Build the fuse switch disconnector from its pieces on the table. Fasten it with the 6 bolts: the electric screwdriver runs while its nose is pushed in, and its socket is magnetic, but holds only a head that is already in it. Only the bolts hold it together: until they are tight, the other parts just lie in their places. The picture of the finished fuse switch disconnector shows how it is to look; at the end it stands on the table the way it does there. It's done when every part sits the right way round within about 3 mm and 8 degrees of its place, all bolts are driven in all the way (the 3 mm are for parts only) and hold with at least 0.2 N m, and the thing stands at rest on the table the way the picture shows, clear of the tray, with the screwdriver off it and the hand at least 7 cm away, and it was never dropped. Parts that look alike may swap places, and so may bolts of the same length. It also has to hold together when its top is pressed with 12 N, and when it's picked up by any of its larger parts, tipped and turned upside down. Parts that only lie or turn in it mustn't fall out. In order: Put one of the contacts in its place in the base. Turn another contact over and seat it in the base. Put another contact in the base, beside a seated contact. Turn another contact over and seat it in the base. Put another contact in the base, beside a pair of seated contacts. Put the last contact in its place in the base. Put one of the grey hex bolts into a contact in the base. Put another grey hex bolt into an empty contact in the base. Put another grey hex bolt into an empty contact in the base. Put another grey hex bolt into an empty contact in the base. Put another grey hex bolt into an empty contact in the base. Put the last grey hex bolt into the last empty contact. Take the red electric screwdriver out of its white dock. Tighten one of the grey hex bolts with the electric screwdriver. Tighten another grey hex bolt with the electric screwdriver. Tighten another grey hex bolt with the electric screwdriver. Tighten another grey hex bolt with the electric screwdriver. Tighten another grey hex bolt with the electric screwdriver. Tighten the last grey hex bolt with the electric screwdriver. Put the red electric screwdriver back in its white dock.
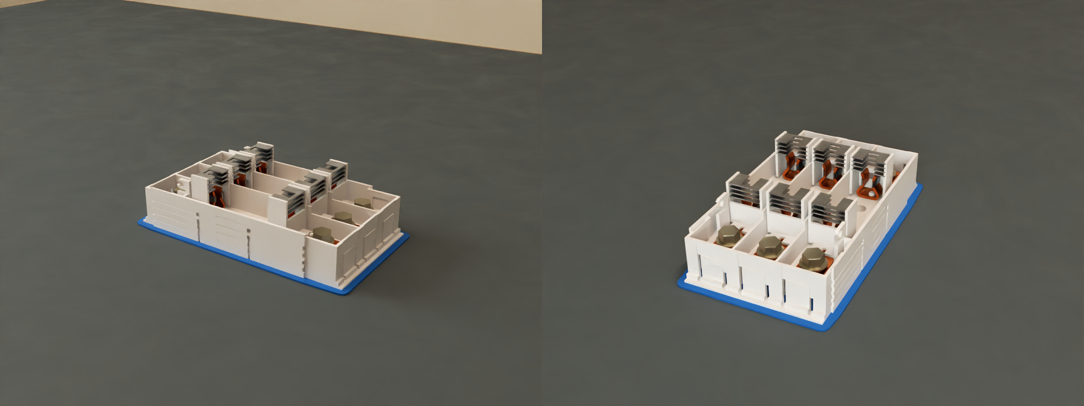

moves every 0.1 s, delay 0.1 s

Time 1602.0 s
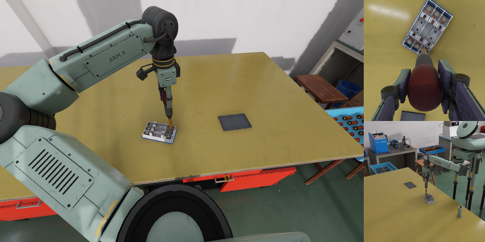C551 R484591353498600501467498595036e420550294

hold
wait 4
R500499500
R500501500
R500504500
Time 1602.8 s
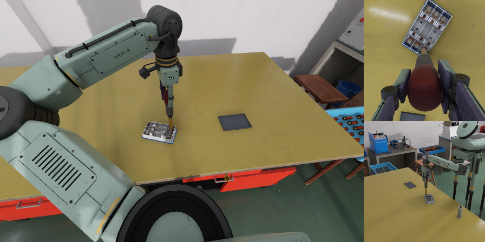C551 R485591354498600501467498595036e420550294

R500505500
R500506500
hold
hold
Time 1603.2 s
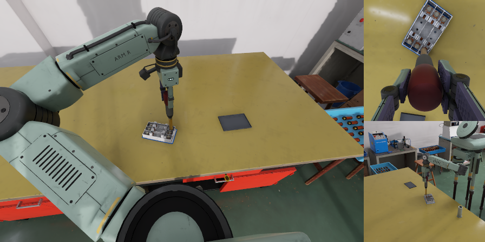C551 R484592354497600501467498594036e420550295

hold
R501504501
hold
R500504500
